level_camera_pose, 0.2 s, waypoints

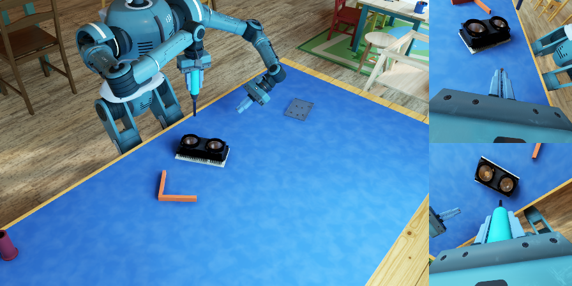R -61 783 1233, 0 100 0, -90 0 -43, 34. L 116 955 1328, -71 60 -37, -52 -9 85, 2. Base. Camera 1056, 1 65 76, 100 -2 0
R485696558500600500410500457034 L529739582429560463448491585002 B500500500

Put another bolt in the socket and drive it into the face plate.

R491693560500600500420500441000 L519738575423549459450494587003
